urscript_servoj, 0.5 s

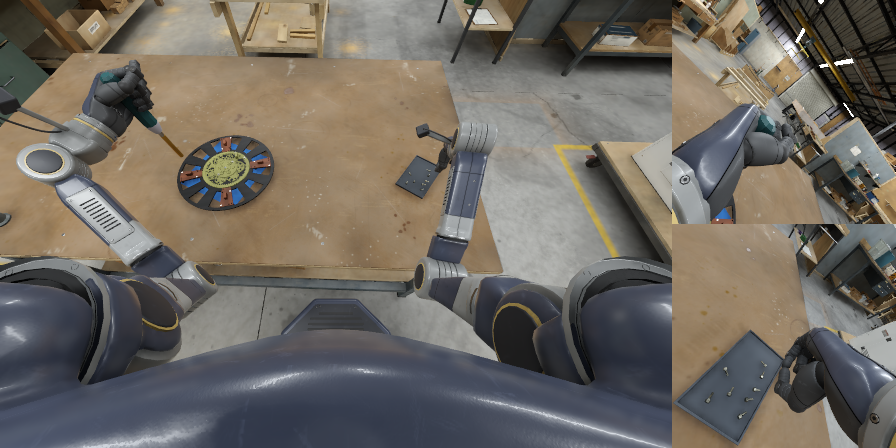R joints 8 28 3 92 -11 -83 14, 557 -315 810, 0 0 -100, 89 -46 0, 0, tips 18 40 104, 19 54 105, 7 43 71, -9 40 63, -21 39 57. L joints 47 33 -2 90 84 -68 29, 554 364 1079, 50 -86 5, -86 -50 -11, 0, tips 34 -65 102, 20 -39 66, 5 -38 67, -9 -33 63, -22 -32 60. Torso joints 510. Base. Head 0 64. Camera 96 1 1350, 44 0 -90, 0 -100 0
servoj([0.1426, 0.4804, 0.0539, 1.5975, -0.1867, -1.4519, 0.2386]) # right
rq_move(255) # right
set_thumb([0.018, 0.040, 0.104]) # right
set_index([0.019, 0.054, 0.105]) # right
set_middle([0.007, 0.043, 0.071]) # right
set_ring([-0.009, 0.040, 0.063]) # right
set_little([-0.021, 0.039, 0.057]) # right
servoj([0.8139, 0.5676, -0.0316, 1.5654, 1.4671, -1.1848, 0.5098]) # left
rq_move(255) # left
set_thumb([0.034, -0.065, 0.102]) # left
set_index([0.020, -0.039, 0.066]) # left
set_middle([0.005, -0.038, 0.067]) # left
set_ring([-0.009, -0.033, 0.063]) # left
set_little([-0.022, -0.032, 0.060]) # left
set_torso([0.510])
set_base([0.000, 0.000, 0.0000])
set_head([0.0008, 1.1113])

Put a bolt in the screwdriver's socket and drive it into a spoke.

servoj([0.0679, 0.4988, 0.0458, 1.4738, -0.3710, -1.4182, 0.5505]) # right
rq_move(252) # right
set_thumb([0.017, 0.035, 0.106]) # right
set_index([0.018, 0.059, 0.108]) # right
set_middle([0.007, 0.043, 0.075]) # right
set_ring([-0.009, 0.040, 0.066]) # right
set_little([-0.021, 0.039, 0.059]) # right
servoj([0.8159, 0.5698, -0.0330, 1.5681, 1.4634, -1.1881, 0.5121]) # left
set_thumb([0.034, -0.068, 0.100]) # left
set_index([0.021, -0.046, 0.056]) # left
set_middle([0.005, -0.045, 0.056]) # left
set_ring([-0.010, -0.043, 0.053]) # left
set_little([-0.022, -0.041, 0.047]) # left
set_base([0.000, 0.000, 0.0001])
set_head([-0.0015, 1.1104])
